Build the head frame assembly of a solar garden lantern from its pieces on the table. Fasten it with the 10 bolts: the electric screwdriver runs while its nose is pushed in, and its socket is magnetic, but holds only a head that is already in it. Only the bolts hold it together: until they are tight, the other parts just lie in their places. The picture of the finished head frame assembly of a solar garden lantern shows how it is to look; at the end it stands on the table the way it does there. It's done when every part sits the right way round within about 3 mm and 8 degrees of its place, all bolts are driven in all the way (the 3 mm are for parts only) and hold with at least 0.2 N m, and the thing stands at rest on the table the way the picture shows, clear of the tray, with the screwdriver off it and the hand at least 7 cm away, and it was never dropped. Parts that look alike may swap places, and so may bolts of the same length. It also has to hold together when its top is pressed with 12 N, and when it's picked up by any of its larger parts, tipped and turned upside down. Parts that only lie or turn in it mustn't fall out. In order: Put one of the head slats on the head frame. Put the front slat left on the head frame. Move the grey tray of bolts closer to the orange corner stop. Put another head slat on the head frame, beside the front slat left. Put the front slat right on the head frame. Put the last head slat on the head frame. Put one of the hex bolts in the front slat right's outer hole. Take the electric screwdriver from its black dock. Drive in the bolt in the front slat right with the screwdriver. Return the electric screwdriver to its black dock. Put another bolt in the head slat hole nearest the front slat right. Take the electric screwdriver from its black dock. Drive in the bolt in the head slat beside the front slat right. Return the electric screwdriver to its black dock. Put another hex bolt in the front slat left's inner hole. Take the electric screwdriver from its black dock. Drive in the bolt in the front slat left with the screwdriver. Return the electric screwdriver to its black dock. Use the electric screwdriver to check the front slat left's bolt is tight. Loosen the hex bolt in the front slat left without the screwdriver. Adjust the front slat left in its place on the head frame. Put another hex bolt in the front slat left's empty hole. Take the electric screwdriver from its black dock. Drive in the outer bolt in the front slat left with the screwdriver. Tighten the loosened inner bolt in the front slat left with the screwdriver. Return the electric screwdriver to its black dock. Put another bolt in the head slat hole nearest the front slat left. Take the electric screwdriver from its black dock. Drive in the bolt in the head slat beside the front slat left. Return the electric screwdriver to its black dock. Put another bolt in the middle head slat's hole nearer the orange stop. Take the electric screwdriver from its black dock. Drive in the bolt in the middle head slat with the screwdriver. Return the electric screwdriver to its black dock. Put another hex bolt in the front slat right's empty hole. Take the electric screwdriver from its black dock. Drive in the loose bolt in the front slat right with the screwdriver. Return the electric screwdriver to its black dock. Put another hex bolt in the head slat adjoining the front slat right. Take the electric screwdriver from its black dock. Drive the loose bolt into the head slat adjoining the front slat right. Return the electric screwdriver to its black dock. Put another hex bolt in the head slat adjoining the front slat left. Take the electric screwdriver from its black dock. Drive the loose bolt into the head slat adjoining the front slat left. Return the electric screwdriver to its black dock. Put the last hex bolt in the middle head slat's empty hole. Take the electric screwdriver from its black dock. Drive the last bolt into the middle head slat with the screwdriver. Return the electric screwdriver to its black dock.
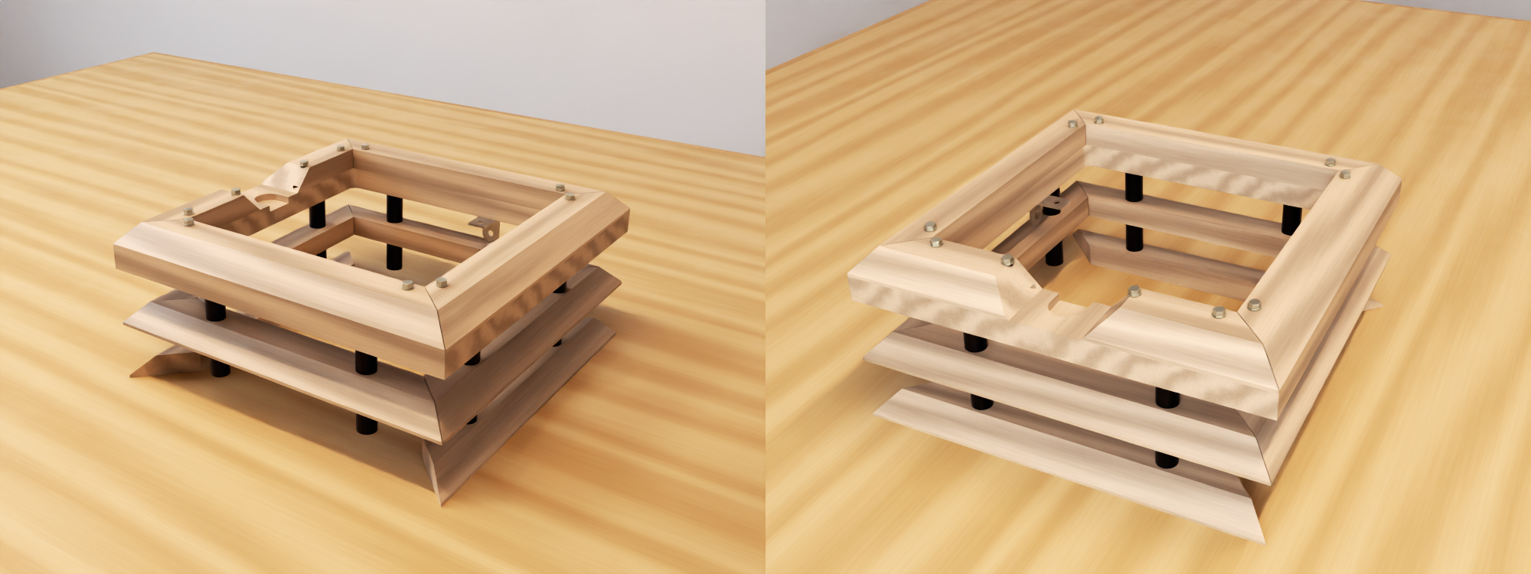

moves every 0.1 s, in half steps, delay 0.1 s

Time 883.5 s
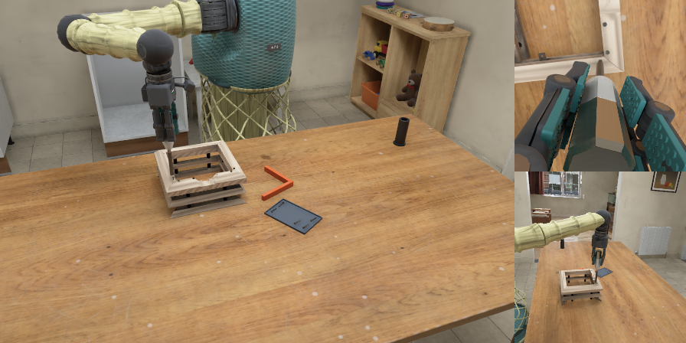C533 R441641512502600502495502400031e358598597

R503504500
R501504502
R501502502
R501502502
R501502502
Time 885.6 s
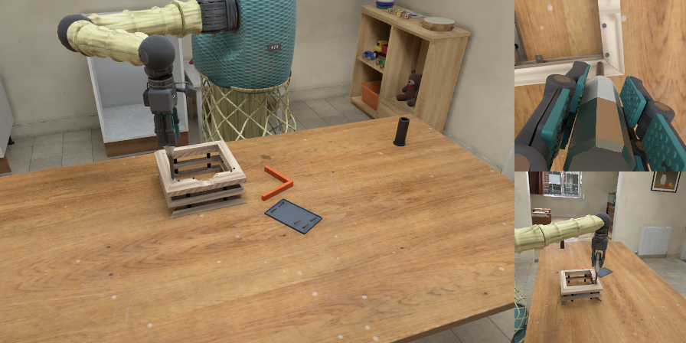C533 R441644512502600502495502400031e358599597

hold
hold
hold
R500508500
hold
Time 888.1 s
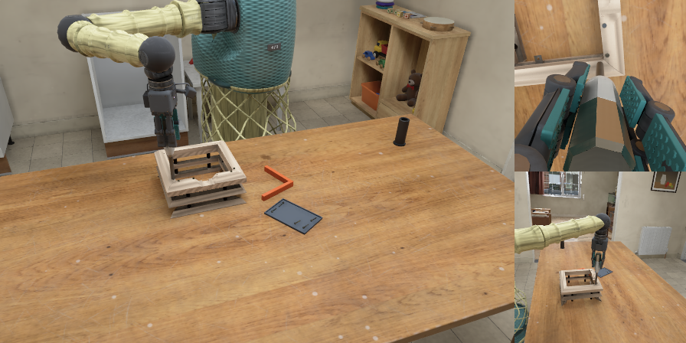C533 R441645512502600502495502400031e358599598

hold
hold
hold
hold
hold
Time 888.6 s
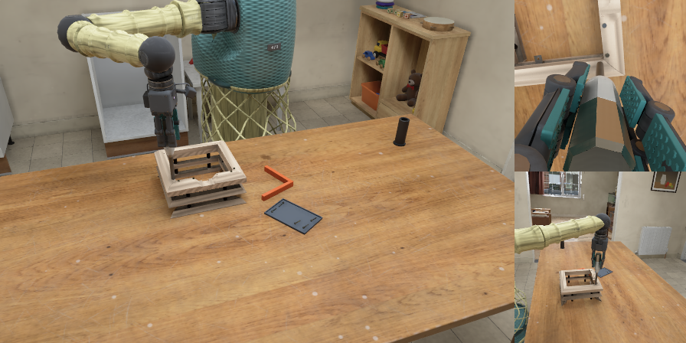C533 R441645512502600502495502400031e358599598

hold
hold
hold
hold
hold
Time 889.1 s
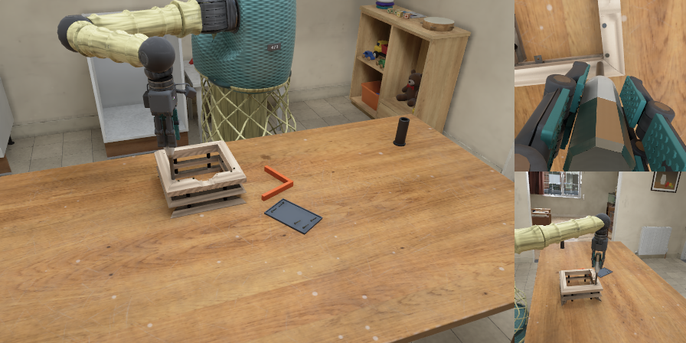C533 R441645512502600502495502400031e358599598

hold
hold
hold
hold
R503506500
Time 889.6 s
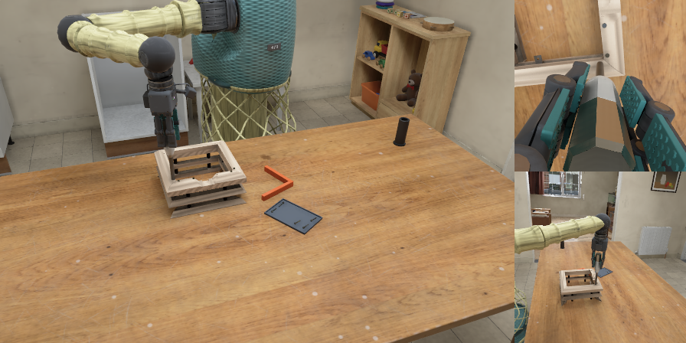C533 R441645512502600502495502400031e358599598

R503508500
hold
R501508502
hold
hold
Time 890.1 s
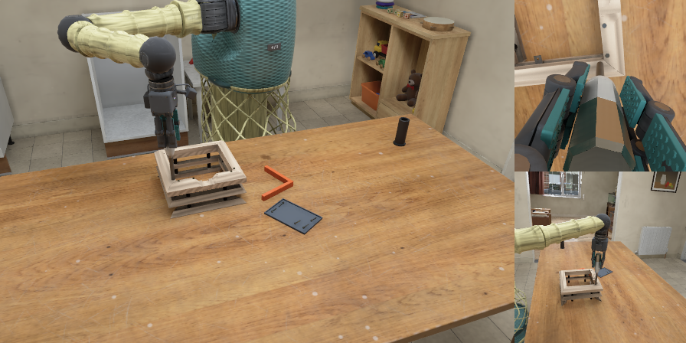C533 R442645512502600502495502400031e358599597

R500508500
hold
hold
hold
hold
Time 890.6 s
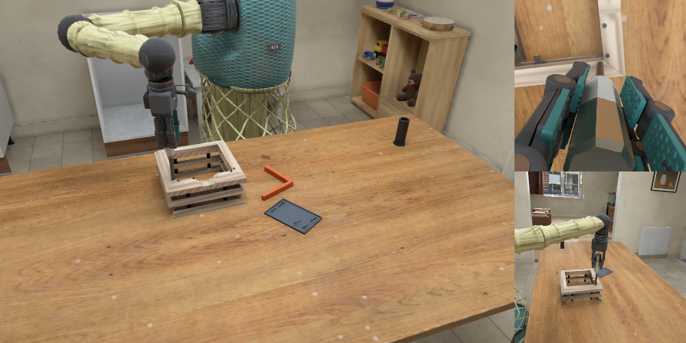C533 R441646512502600502495502400031e358599597

hold
hold
hold
R501508502
hold
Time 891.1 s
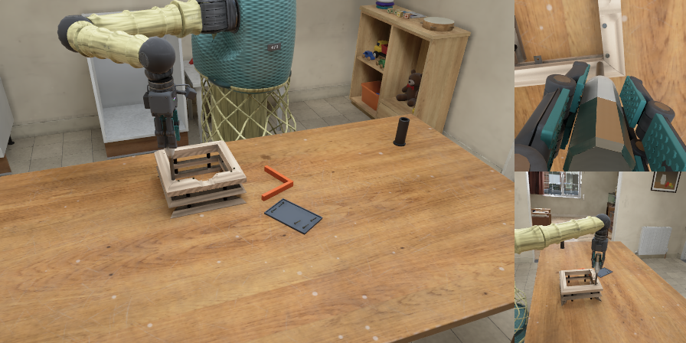C533 R441646512502600502495502400031e358599597

R500508500
hold
R500510500
hold
hold
R500498500
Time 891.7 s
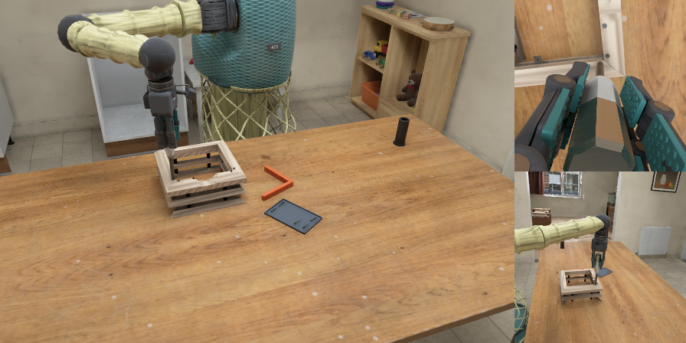C533 R441646512502600502495502400031e358599598

hold
hold
hold
hold
hold
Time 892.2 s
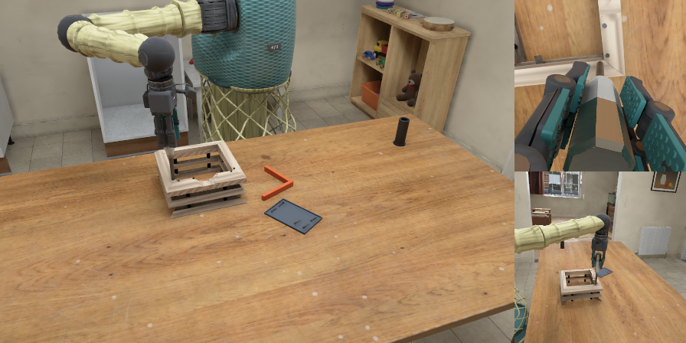C533 R441645512502600502495502400031e358599598

hold
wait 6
R501506502
hold
R500508500
hold
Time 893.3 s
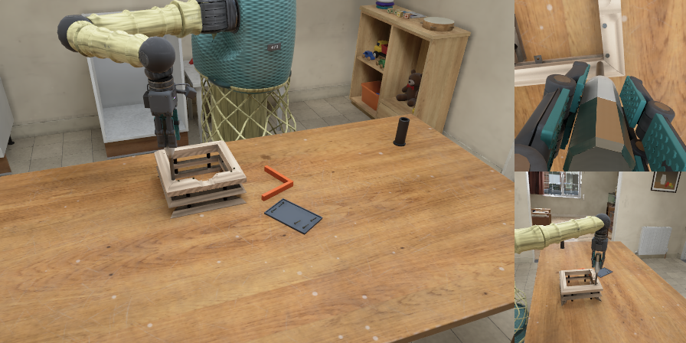C533 R441645512502600502496502400031e358599598

R500508500
hold
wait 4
R501508502
hold
hold
